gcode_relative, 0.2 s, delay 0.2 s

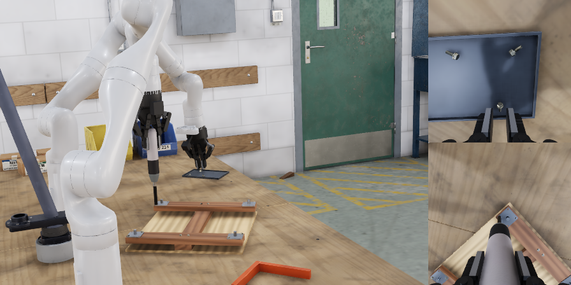R 305 174 232, -1 1 -100, 96 29 0, 32. L 580 593 39, 12 11 -99, -68 73 0, 14. Camera -75 -1509 584, 31 93 -21, 94 -33 -5

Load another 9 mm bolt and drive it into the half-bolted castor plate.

T1 G91 G1 X-0.1 Y0.2 Z3.0 A0.0 B0.0 C0.0 S0.0
T2 G91 G1 X-0.8 Y-0.9 Z-4.8 A-0.9 B1.0 C-0.2 S14.0
